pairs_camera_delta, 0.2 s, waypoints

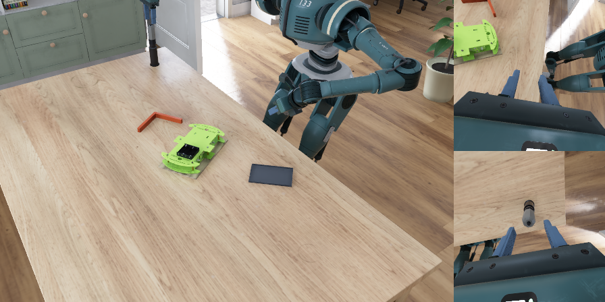R -359 -622 2078, -3 80 60, -55 -51 66, 58. L 178 -146 1560, -39 18 90, 84 -33 43, 40. Base. Camera 1017, 0 -79 -61

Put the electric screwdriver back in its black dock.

R: position x=-1 y=-13 z=-10 rotation rx=+0.1 ry=+0.1 rz=-0.1 | L: position x=+0 y=+0 z=+0 | base forward=+0 left=+0 turn_left=+0.0
